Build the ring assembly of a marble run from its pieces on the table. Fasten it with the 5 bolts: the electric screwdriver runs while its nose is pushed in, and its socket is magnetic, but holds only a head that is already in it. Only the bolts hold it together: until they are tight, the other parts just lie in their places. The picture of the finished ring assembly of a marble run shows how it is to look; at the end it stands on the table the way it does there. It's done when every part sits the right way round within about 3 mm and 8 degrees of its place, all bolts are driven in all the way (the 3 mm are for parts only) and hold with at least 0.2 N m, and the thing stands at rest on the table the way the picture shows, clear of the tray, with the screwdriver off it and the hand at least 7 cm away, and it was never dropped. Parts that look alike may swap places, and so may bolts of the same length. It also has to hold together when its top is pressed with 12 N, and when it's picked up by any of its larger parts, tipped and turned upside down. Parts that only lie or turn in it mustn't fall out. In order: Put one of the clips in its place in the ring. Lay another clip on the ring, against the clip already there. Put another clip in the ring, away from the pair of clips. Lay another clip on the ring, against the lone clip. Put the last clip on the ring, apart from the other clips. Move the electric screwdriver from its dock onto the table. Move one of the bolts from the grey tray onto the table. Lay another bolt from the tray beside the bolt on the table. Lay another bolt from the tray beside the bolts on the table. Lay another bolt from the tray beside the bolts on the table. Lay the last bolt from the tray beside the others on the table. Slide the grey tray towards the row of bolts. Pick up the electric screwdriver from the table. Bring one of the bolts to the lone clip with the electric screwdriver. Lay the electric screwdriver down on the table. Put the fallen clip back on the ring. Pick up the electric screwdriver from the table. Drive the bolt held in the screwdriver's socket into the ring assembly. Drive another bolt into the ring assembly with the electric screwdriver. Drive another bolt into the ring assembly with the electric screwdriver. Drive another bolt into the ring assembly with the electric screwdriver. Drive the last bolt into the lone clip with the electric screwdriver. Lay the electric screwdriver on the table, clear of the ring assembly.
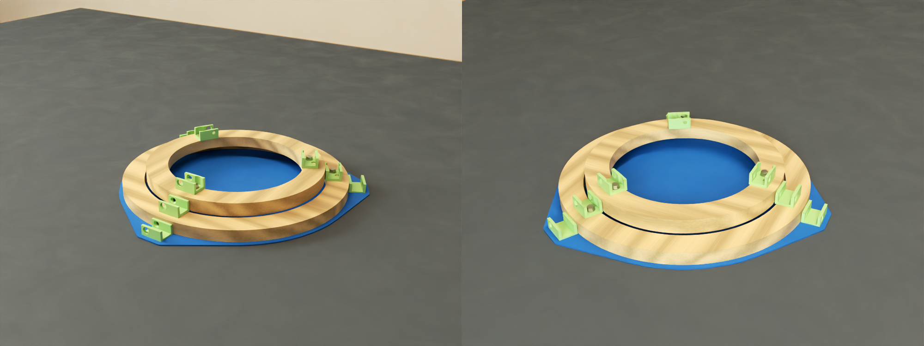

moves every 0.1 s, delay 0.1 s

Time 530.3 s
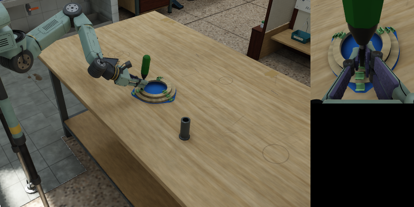C539 R482719557577553534530517406009e398658613

R500503501500490501500
R500503501499493501500
hold
hold
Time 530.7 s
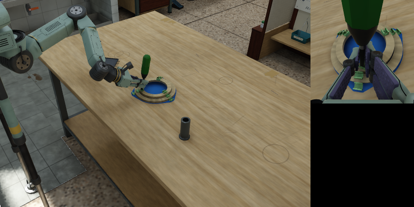C539 R482720557574554541538518409009e402660610

hold
hold
hold
hold
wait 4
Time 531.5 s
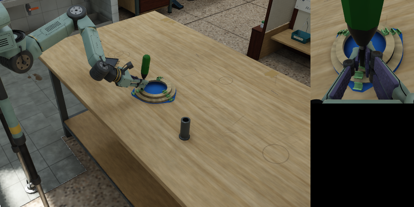C539 R482720557573554541538518409009e402660610

hold
hold
hold
hold
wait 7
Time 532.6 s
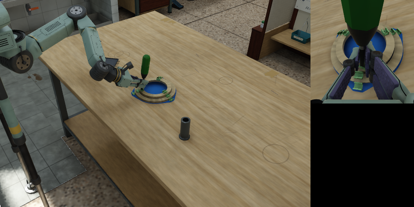C539 R482720557573554541538518409009e402660610

hold
hold
hold
hold
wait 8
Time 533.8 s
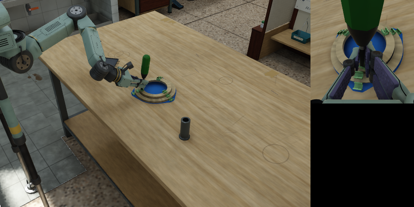C539 R482720557573554541538518409009e402660610

hold
hold
hold
hold
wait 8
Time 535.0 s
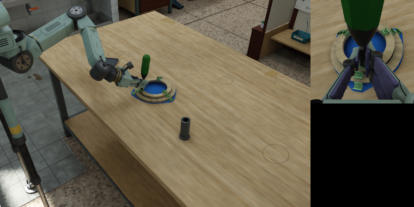C539 R482720557573554541538518409009e402660610

hold
hold
hold
R499502501
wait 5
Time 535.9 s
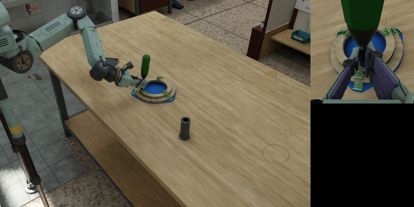C539 R482720557573554541538517409009e402660610

hold
hold
hold
hold
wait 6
